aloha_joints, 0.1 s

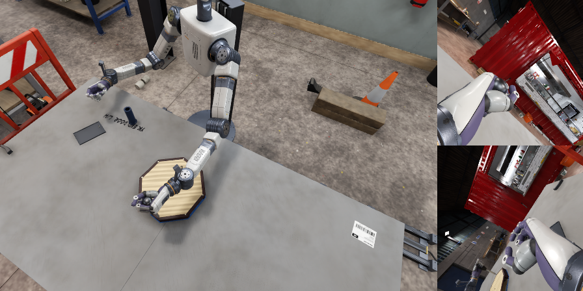R joints 25 19 -15 82 114 -35 14, 656 -95 191, 8 97 22, 100 -8 1, 6, tips 18 32 106, 18 62 108, 6 43 74, -10 40 66, -21 39 59. L joints 41 35 7 50 109 -22 0, 768 547 241, 84 -54 5, -53 -83 -14, 0, tips 36 -63 102, 20 -36 71, 5 -34 70, -9 -30 66, -22 -29 65. Torso joints 631. Base. Camera 703 923 1048, -36 -40 -84, -79 61 5
[0.714, 0.604, 0.119, 0.881, 1.894, -0.387, 0.008, 0.00, 0.036, -0.063, 0.102, 0.020, -0.036, 0.071, 0.005, -0.034, 0.070, -0.009, -0.030, 0.066, -0.022, -0.029, 0.065, 0.436, 0.324, -0.262, 1.427, 1.991, -0.613, 0.238, 0.06, 0.018, 0.032, 0.106, 0.018, 0.062, 0.108, 0.006, 0.043, 0.074, -0.010, 0.040, 0.066, -0.021, 0.039, 0.059, 0.631, 0.000, 0.000, 0.000]

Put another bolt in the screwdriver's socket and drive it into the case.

[0.712, 0.609, 0.111, 0.891, 1.888, -0.380, 0.026, 0.00, 0.034, -0.066, 0.101, 0.022, -0.044, 0.056, 0.005, -0.045, 0.056, -0.011, -0.041, 0.056, -0.023, -0.041, 0.047, 0.435, 0.324, -0.262, 1.428, 1.991, -0.612, 0.238, 0.06, 0.018, 0.032, 0.106, 0.019, 0.062, 0.108, 0.006, 0.043, 0.074, -0.010, 0.040, 0.066, -0.022, 0.039, 0.060, 0.631, 0.000, 0.000, 0.000]
